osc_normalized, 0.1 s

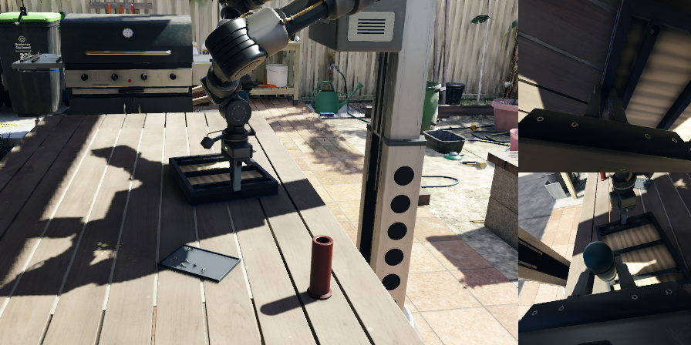R 350 -104 195, -18 75 -63, 97 23 0, 36. L 383 166 45, -1 0 -100, 25 -97 0, 13. Base. Camera 453 1439 543, -10 -93 -34, -99 10 2

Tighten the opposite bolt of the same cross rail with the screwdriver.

[0.000, -0.001, 0.003, 0.001, 0.001, -0.007, 0.99, 0.000, 0.000, 0.000, 0.000, 0.000, 0.000, 1.00, 0.000, 0.000, 0.000]
